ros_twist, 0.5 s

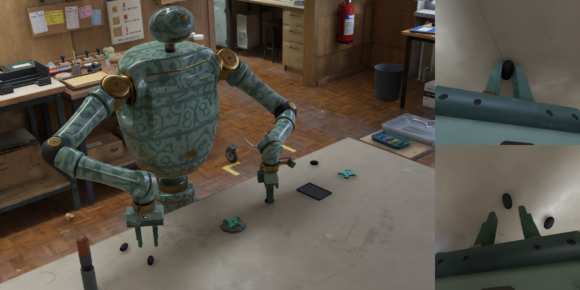R 419 -358 840, 0 0 -100, -56 -83 0, 38. L 404 172 784, -1 0 -100, 82 -57 0, 20. Base. Camera 1682 -1003 1797, -73 54 -41, 61 79 -4

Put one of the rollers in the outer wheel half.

right_twist: {linear: {x: 0.000, y: 0.000, z: 0.000}, angular: {x: 0.00, y: 0.00, z: 0.00}}
right_gripper: {position: 0.038}
left_twist: {linear: {x: -0.002, y: -0.092, z: 0.059}, angular: {x: -0.10, y: -0.20, z: 0.11}}
left_gripper: {position: 0.016}
cmd_vel: {linear: {x: 0.000, y: 0.000}, angular: {z: 0.000}}
